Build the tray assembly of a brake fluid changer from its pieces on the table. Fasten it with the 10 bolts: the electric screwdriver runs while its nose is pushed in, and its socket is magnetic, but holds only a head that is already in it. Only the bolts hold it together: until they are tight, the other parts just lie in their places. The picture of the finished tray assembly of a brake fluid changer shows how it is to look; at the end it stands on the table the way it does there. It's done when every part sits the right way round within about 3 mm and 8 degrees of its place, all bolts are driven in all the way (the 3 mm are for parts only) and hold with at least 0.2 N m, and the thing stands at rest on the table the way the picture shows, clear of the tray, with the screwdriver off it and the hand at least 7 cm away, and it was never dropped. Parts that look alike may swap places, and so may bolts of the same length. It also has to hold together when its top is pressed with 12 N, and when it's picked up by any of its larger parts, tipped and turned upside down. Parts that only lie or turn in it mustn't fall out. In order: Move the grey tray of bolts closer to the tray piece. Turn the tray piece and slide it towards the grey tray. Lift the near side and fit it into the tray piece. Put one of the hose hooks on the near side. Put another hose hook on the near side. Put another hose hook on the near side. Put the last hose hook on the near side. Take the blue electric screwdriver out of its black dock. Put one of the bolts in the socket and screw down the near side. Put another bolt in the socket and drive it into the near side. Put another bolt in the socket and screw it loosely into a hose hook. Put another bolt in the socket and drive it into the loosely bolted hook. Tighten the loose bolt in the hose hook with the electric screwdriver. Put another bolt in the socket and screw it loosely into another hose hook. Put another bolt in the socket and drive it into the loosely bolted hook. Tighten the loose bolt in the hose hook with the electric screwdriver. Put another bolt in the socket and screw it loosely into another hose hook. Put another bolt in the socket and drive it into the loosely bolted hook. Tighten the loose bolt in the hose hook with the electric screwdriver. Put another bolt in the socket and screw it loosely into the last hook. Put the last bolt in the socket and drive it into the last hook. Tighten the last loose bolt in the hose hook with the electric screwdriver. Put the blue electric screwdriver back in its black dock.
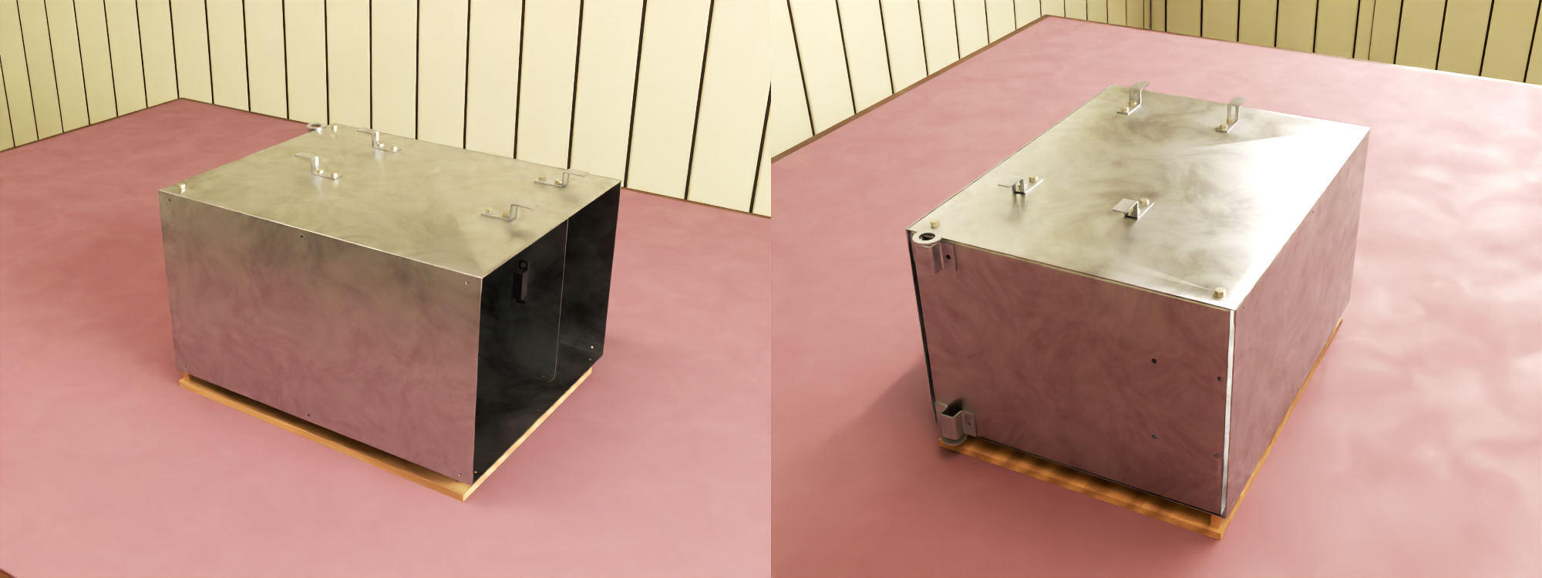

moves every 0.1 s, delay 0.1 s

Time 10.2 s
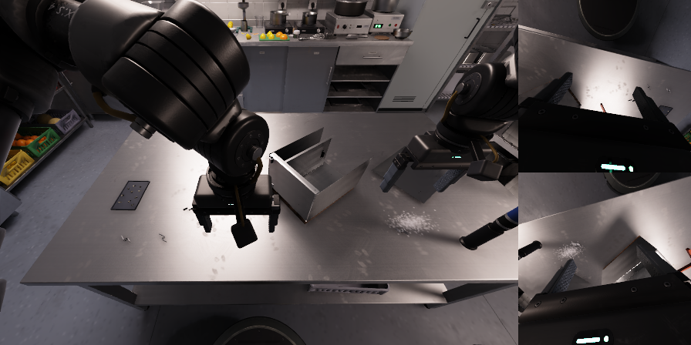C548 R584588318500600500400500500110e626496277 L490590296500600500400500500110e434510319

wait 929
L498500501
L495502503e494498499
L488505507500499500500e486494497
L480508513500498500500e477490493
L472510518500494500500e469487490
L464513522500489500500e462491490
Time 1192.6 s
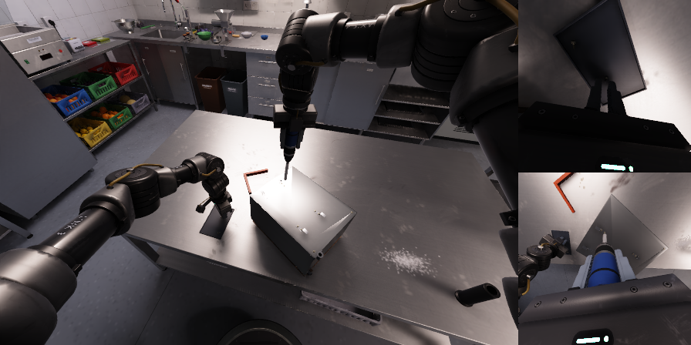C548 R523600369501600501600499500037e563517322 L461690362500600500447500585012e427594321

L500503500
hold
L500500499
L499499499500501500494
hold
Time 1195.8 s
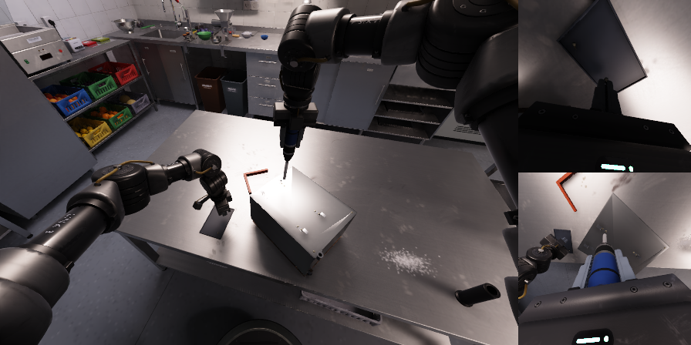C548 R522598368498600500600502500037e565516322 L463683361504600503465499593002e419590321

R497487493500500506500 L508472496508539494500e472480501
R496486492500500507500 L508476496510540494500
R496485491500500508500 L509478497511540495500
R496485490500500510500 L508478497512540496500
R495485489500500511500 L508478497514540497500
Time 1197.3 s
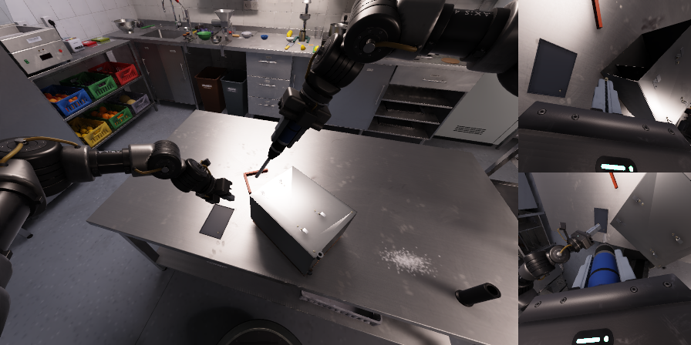C548 R513584353455589501589545500037e597520317 L475649356547584527587461469002e387568316

R494501494 L510478496526533504500
R496501496500500503500 L512476495527532504500
R497501497500500502500 L513474495527530504500
R498501498 L513472495527528504500
R499500499 L513473495523524504500e496488499
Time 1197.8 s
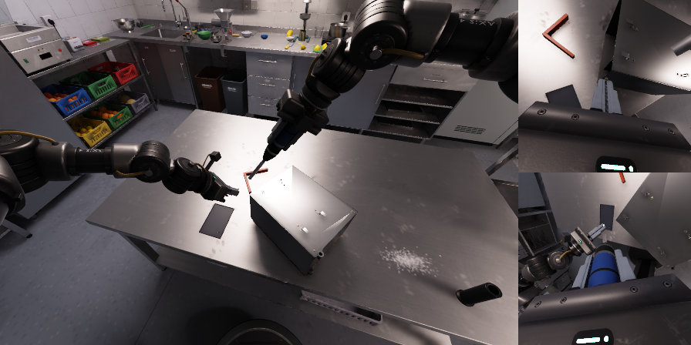C548 R510584351450587501587550500037e599522318 L481636354559573534555494417002e383563314

Re499497501 L513474495519519503500
R500499500 L511479496512512502500
R500499500 L508484497507507501500
L505492498503503501500
L503494499
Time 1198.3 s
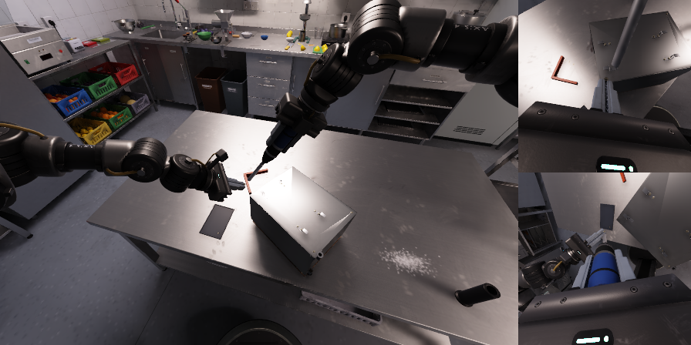C548 R510586351451587501587549500037e598523318 L486627352565567536533518407002e383559315

hold
R500498499 L501499499
hold
hold
L500499500
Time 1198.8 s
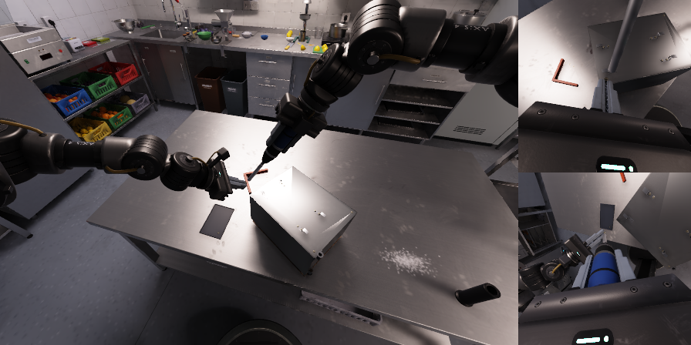C548 R510586351451587501587549500037e598523318 L487625352565567536532518407002e384558315

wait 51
R500499500
R499501501
R498503502
R497504502
R496505501
R496506500
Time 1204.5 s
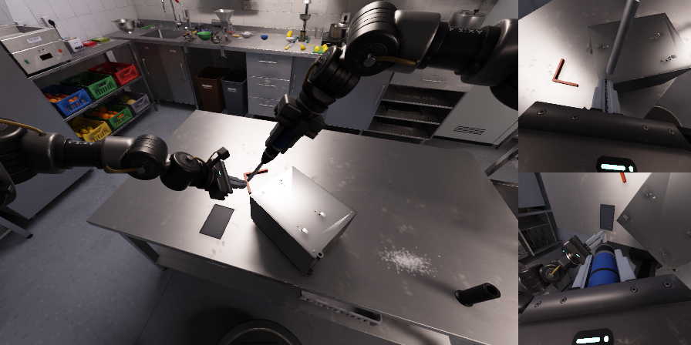C548 R509587352451587501587549500037e597524319 L487625352565567536532518407002e384558315

R496506500 L500499499
R496505500
R497504499
R497504499
R497505499
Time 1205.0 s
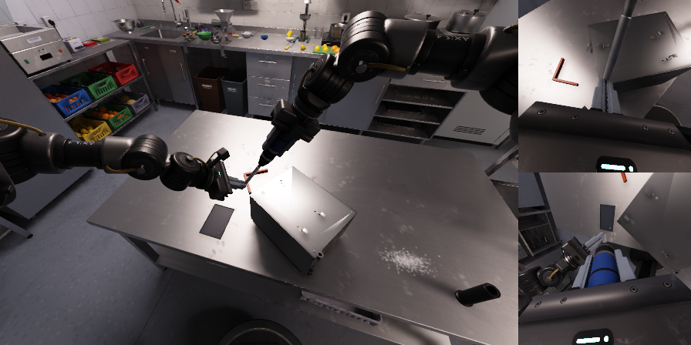C548 R507590352451587501587549500037e596526320 L487626352564568536533518407002e384558315

R497505499
hold
R498503500
hold
hold
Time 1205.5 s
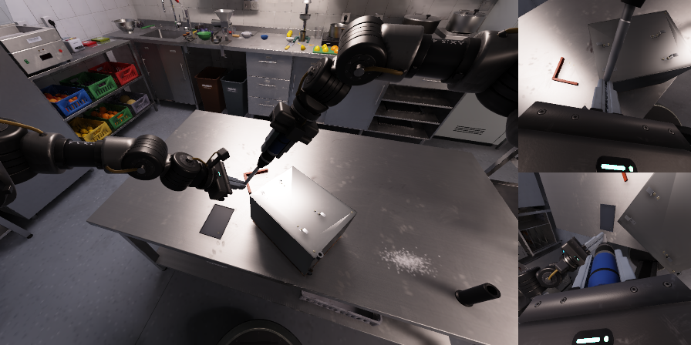C548 R506591352450587501587550500037e595527320 L486626352564568536532518407002e384558315

R499501499
hold
hold
hold
hold
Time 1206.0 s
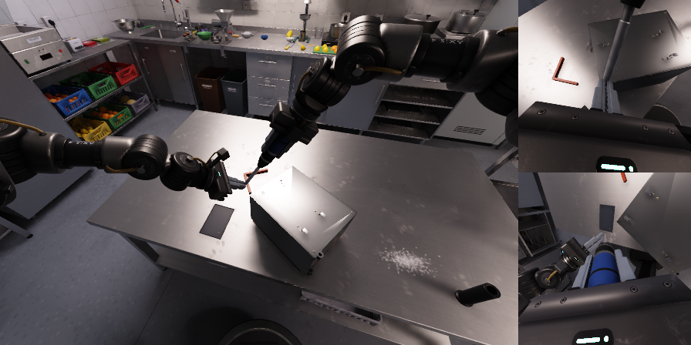C548 R507592352451587501587549500037e595526320 L486626352564568536532518407001e384558315

L502497500
L503497500501500499512
R498500499 L503497500
R499499499
R499497499
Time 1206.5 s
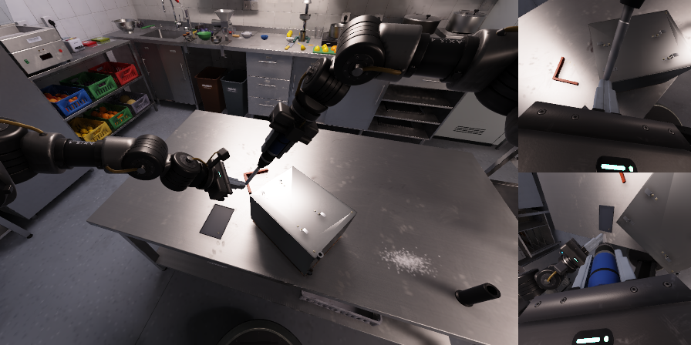C548 R507592353452588502588548500037e595526320 L486626352563568536533519407007e384558315

R500497499
R502495499
hold
R502496499
hold
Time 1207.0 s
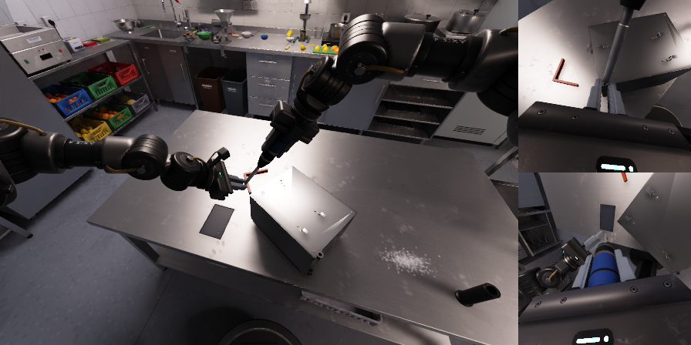C548 R507591352450587501587550500037e596526320 L487625352564567536533519407012e384558315

hold
R501497500
R502495500 L499501499
R503492500500500499500 L498502499
R502492500500500496500 L497504499
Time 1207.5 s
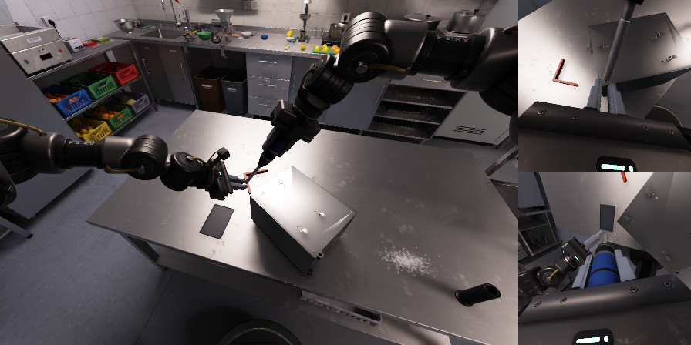C548 R508590352451587501587549500037e596526320 L487625352564567536533519407012e384558315

R500496500500500492500 L497505500
R497503502500500486500 L496506500
R495509502500500482500
R494513502500500479500
R496516501500500478500 L499500500
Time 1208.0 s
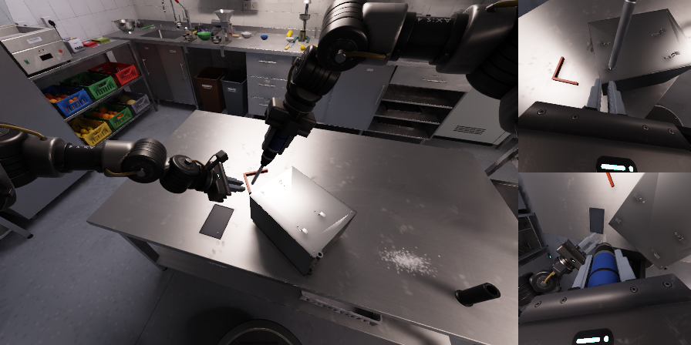C548 R507591353470595500595530500037e579517321 L486628352564567536533519407012e383560314

R498517501501500479500
R500515500501500483500e453493497
R501512499500500488500
R501507499500500493500e480495496
R501503500
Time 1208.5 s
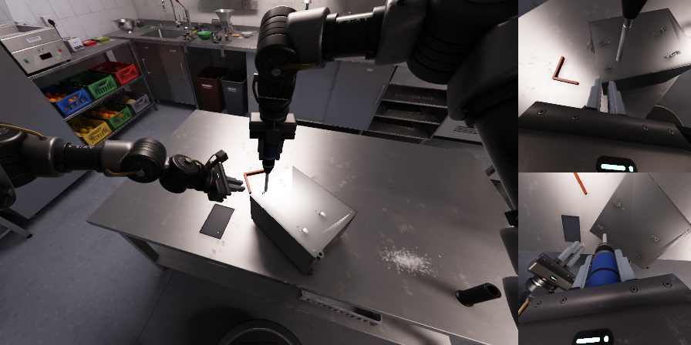C548 R506598354498600501600502500037e559514321 L486628352564567536533519407012e383559314

Re497495497
R501500499
hold
hold
hold
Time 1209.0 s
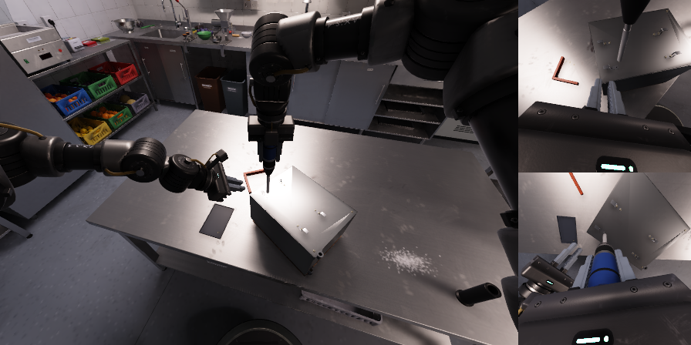C548 R506599354500600501600500500037e557513320 L486627352564567536533519407012e383559314

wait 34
R500501500
R500504501
R499508501
R499510500
R500511500
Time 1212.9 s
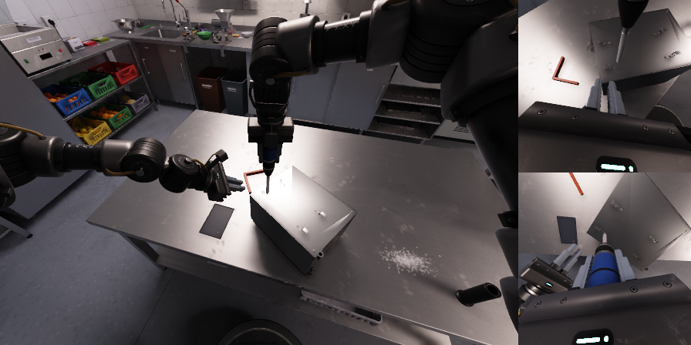C548 R506602354500600501600500500037e556515321 L486627352564567536533519407012e383559314

R501509500
R501507500
R500504499
R500502499
R500501499
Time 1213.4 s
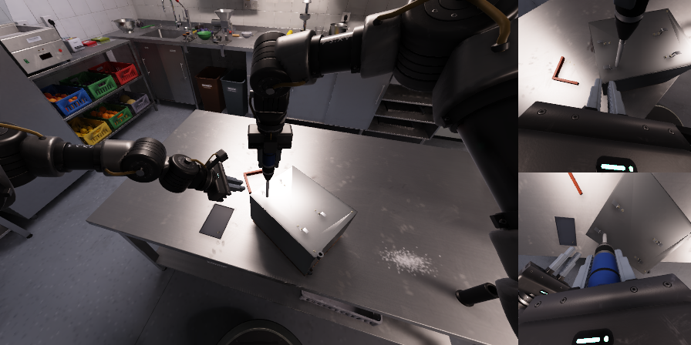C548 R506606354500600501600500500037e556517322 L486627352564567536533519407012e383559314

hold
hold
hold
hold
hold
hold
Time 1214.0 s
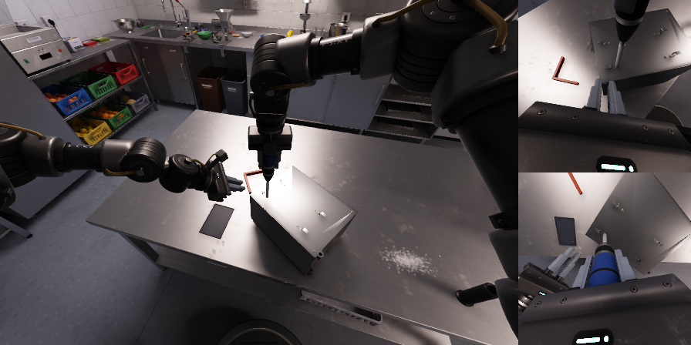C548 R506607354500600501600500500037e557518322 L486627352564567536533519407012e383559314

hold
R500499500
hold
R501500499
hold
R500499500
hold
R499500500
hold
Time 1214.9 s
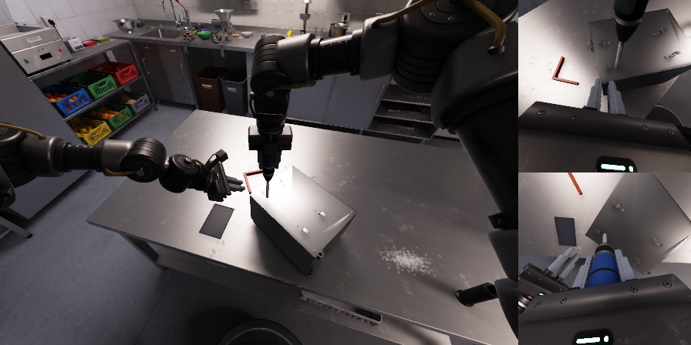C548 R506607354500600501600500500037e556518323 L486627352564567536533519407012e383559314

R499500499
R499499498
R500499498
R501500499
hold
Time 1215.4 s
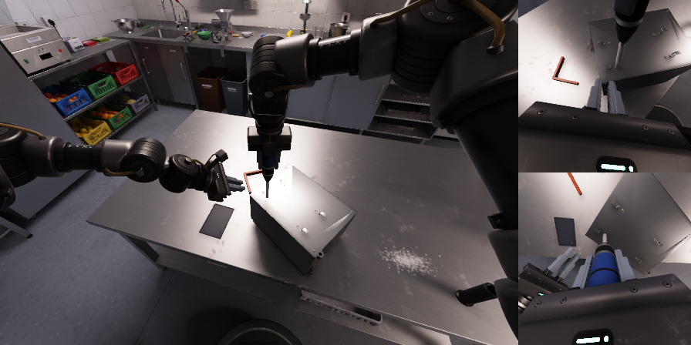C548 R506607354501600501600499500037e557518322 L486627352564567536533519407012e383559314

R501499500
R500499500
hold
hold
hold
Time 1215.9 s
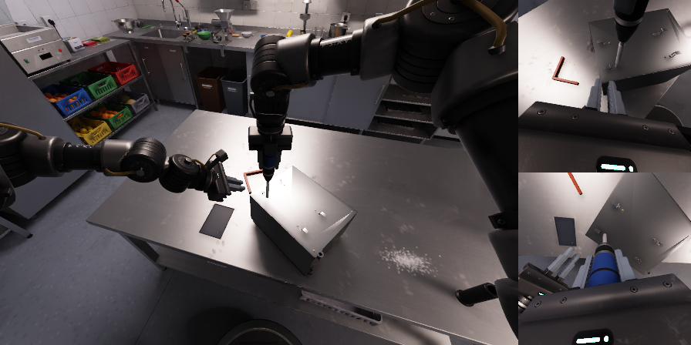C548 R506607354500600501600500500037e557518322 L486627352564567536533519407012e383559314

R500500499
hold
Re506519508
hold
R500501500
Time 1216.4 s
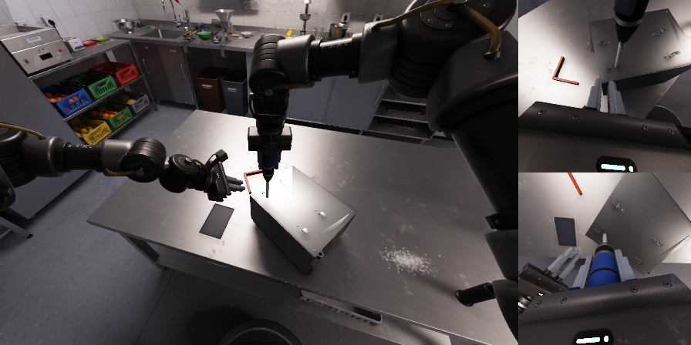C548 R506607354501600501600499500037e557520324 L486627352564567536533519407012e383559315

hold
R500502499e499497499
R500503499
R500504499e499496499
L500500500
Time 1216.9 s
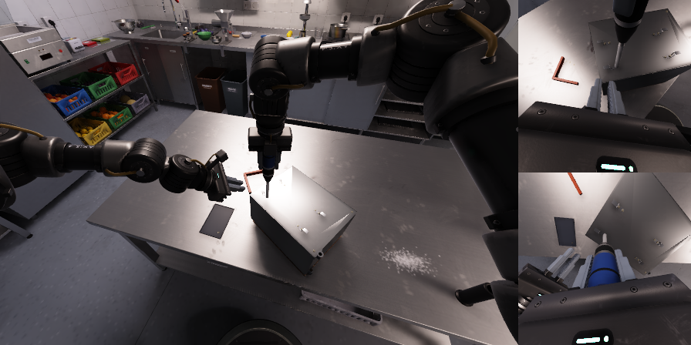C548 R506608355501600501600499500037e558522324 L486628352564567536533519407012e383560315

R500503500
hold
hold
hold
hold
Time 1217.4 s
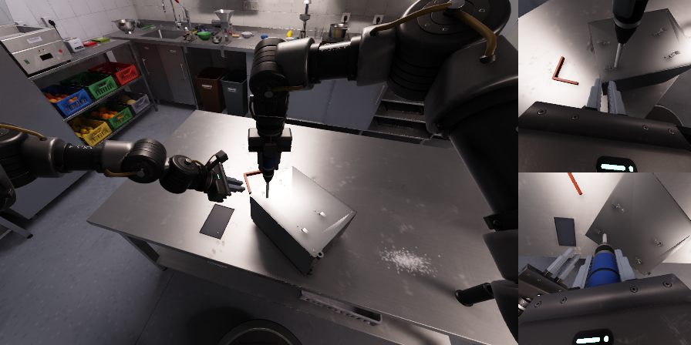C548 R506608355501600501600499500037e557521324 L486628352564567536533519407012e383560315

hold
hold
hold
hold
hold
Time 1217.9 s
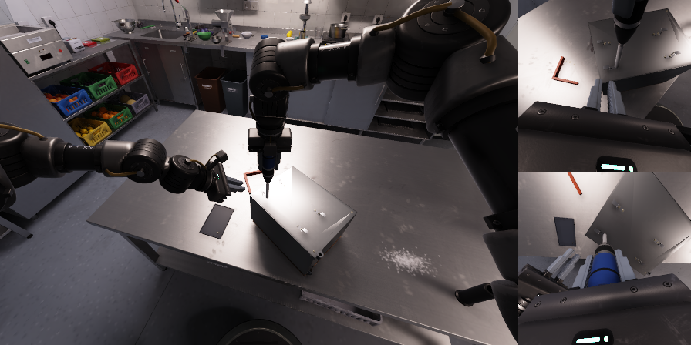C548 R506608355501600501600499500037e557521324 L486628352564567536533519407012e383560315

hold
hold
hold
hold
hold
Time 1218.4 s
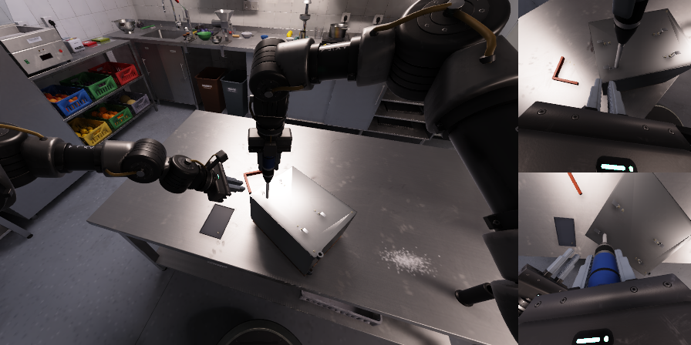C548 R506608354501600501600499500037e557521324 L486628352564567536533519407012e383560315

hold
hold
hold
hold
hold
